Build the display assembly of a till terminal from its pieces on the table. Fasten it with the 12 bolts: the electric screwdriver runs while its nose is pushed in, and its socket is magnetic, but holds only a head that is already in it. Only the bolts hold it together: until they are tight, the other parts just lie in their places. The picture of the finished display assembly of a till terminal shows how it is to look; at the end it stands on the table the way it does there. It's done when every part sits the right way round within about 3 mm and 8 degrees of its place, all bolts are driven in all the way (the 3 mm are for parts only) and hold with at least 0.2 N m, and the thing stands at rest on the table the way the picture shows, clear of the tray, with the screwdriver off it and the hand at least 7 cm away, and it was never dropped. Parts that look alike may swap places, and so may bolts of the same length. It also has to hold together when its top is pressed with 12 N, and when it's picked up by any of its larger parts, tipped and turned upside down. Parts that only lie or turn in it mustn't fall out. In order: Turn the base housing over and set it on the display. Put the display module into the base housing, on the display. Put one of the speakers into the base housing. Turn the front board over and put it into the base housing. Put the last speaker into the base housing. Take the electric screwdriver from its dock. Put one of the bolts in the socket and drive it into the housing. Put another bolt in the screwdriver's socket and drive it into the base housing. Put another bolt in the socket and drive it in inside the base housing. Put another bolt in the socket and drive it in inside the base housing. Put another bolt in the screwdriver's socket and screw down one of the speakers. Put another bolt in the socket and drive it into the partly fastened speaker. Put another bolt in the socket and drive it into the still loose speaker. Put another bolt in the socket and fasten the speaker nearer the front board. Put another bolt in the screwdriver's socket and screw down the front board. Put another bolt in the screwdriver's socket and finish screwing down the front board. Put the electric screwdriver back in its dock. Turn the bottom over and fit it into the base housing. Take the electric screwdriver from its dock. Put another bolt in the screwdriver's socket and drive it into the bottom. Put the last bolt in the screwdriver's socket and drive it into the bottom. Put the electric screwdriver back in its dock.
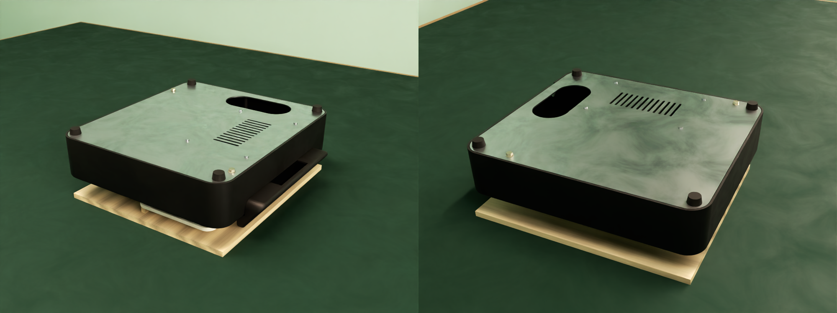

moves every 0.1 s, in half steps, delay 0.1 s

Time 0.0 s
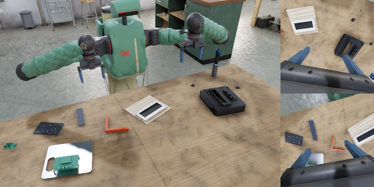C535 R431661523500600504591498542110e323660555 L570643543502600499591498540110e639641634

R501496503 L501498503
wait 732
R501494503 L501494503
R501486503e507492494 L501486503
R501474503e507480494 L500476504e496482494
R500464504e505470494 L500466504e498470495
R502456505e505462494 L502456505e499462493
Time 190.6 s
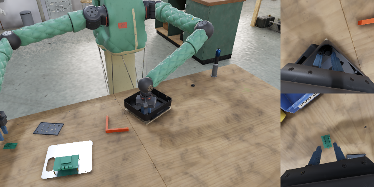C535 R318709461497600502491498600039e299621584 L506718509499600502404499526027e595613588

hold
hold
hold
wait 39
L501500503
L501502503
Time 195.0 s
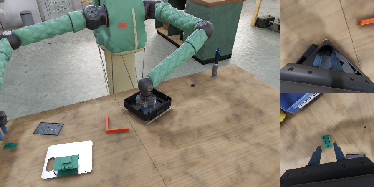C535 R318709461496600502491498600039e299621584 L506718509499600502404499526027e595614588

hold
L501500503
hold
L501498503500500500500
hold
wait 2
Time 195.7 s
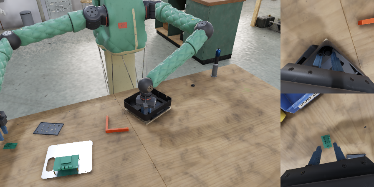C535 R318709461496600502491498600039e299621584 L506719509499600502404499527027e595614588

hold
hold
hold
hold
hold
hold
hold
hold
hold
hold
hold
hold
hold
hold
hold
hold
hold
hold
hold
hold
hold
hold
hold
hold
hold
hold
hold
hold
hold
hold
hold
hold
hold
hold
hold
L501498503500500500514
L501498503500500500505
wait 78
R501500503 L501490503
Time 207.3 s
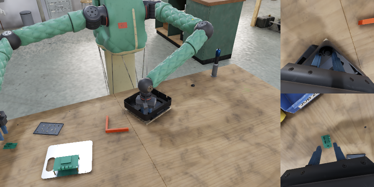C535 R318709461496600502491498600039e299621584 L506719509499600502404499527032e595614588

R500514504 L501468503
R500528504 L502444501
R498538504498502499500 L501426503499498502500e496466498
R498538504e517530477 L505416503499490506500
R500526504500500500500 L513414500500476515500e527480517
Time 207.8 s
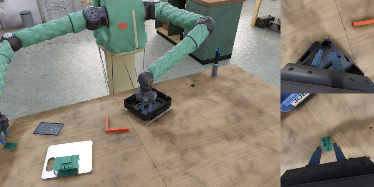C535 R317718462497600502492498600039e300625583 L507704509497600501403497524032e598605590

R502512501e519516478 L524418496500462524540
R504512502 L531450499502454529540
R503508503 L533458495505448533540e549528538
Re511514485 L530456492508448535539
L528460496512450536500
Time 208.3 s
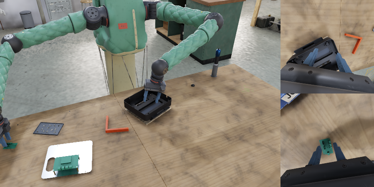C535 R318722462497600502492498600039e300626583 L514689507473596497405473485070e611605599

L531458495514450537500
L532464497516452536500
L534458494521454536500
L534458494523456537500
L531460495526456539500
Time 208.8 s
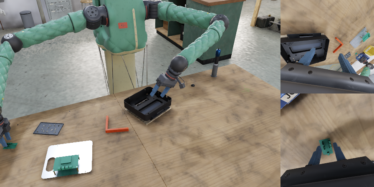C535 R318721462497600502491498600039e300625582 L522679506444583493436452440077e625612611

L530458496529460538500
R499496502 L532456497531462538500
L533454495533462539500
L535456496534466540500
L535456496537470539500
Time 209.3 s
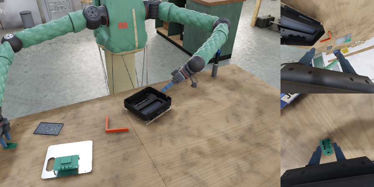C535 R317721461497600502491498600039e301625582 L532666504420558487487462409077e634622623

L537456495541472541500
L535454496542474542500
L537456497542478542500
L537454497543482540500
L536456499543484540500
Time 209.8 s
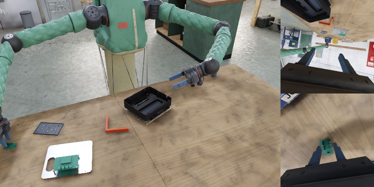C535 R317721461497600502491498600039e301625582 L540656503407533485515498401077e637628629

L534454498545488541500
L534458498545490541500
L529460498537494535500
L525470498528498526500
L515480500518500517500
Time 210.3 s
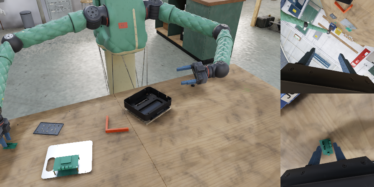C535 R317721461497600502491498600039e301625582 L549644502401504484516544412077e638634632

L510486502513500510500
L507492503506500505500
L504494502
hold
hold
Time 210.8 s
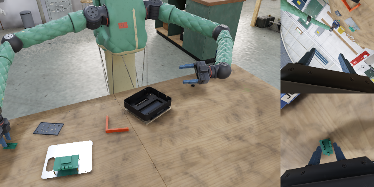C535 R317721461497600502491498600039e301625582 L550642502401500484514551415077e638635632

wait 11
R501498503
R503506503
R504516502
R504516502
R501510503
